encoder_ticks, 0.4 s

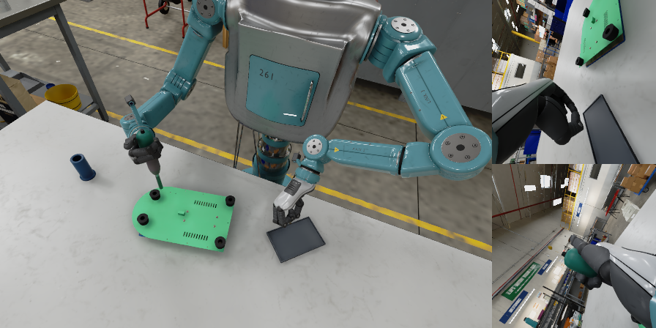R joints 9 24 -4 101 131 -46 13, 473 -157 1054, -6 91 42, 100 8 -1, 0, tips 65 96 78, 21 30 75, 5 30 61. L joints 84 38 -123 128 4 -78 76, 420 153 832, 30 32 -90, -83 54 -9, 0, tips 18 -38 106, 19 -51 108, 7 -43 70. Torso joints 309. Base. Camera 790 129 1490, -61 -19 -77, -38 92 7
2155,2324,2007,3203,3533,1530,2198,0,65,96,78,21,30,75,5,30,61,2999,2482,645,3503,2089,1161,2918,0,18,-38,106,19,-51,108,7,-43,70,309,0,0,2048

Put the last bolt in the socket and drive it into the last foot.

2275,2360,1873,3282,3469,1635,2351,0,64,96,80,22,33,65,6,34,57,3041,2265,640,3408,2099,986,2771,0,17,-39,105,19,-51,108,6,-43,71,309,0,0,2048
